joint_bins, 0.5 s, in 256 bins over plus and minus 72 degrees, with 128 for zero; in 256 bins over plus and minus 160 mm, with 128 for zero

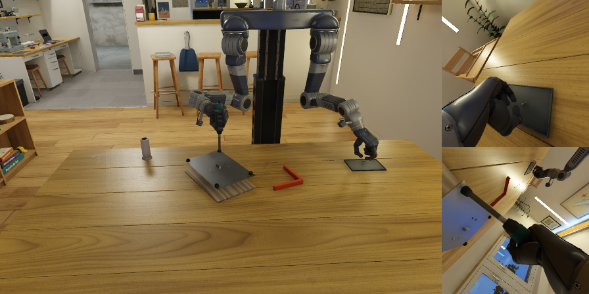R joints 38 -8 14 108 -99 86 9, 431 -306 209, 99 -9 -10, 7 99 -14, 0, tips 35 64 103, 20 38 68, 5 37 68, -9 33 63, -22 32 60. L joints 10 -5 4 101 -18 -63 31, 419 335 27, 0 1 -100, -76 -66 -1, 1, tips 17 -35 106, 18 -59 108, 6 -43 74, -10 -40 66, -22 -39 60. Torso joints 619. Base. Camera 1568 -333 677, -90 3 -44, 4 100 -2

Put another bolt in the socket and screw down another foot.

128 128 128 128 128 128 128 0 128 128 128 128 128 128 127 127 128 127 128 128 128 128 128 127 130 127 123 126 131 131 4 128 128 128 128 128 128 128 128 128 128 128 128 128 128 128 128 128 128 128
